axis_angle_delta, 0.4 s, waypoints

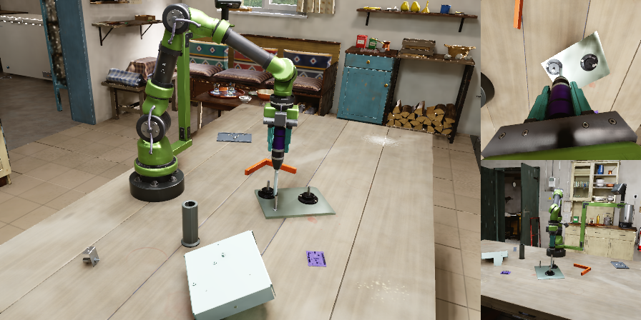R 354 112 937, 1 0 -100, 96 28 1, 37. Camera 668 -895 1361, -36 84 -41, 91 41 4

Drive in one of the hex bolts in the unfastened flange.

position: 0.0 0.4 -0.3; rotation: 0.27 -0.96 -0.02 0.2; gripper: 2.7
